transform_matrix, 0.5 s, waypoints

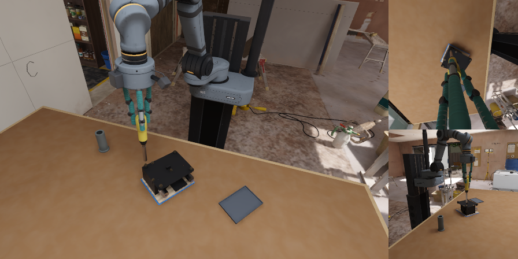R 529 -146 299, 1 0 -100, -84 -55 -1, 34. Base. Camera 998 124 704, -76 -16 -63, -26 96 8
matrix: 0.550 -0.835 0.009 0.529 -0.835 -0.550 0.001 -0.146 0.004 -0.008 -1.000 0.299; gripper: 0.034
base: 0.000 0.000 0.000

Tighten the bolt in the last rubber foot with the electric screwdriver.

matrix: 0.551 -0.834 0.010 0.529 -0.834 -0.551 0.001 -0.147 0.005 -0.008 -1.000 0.294; gripper: 0.000
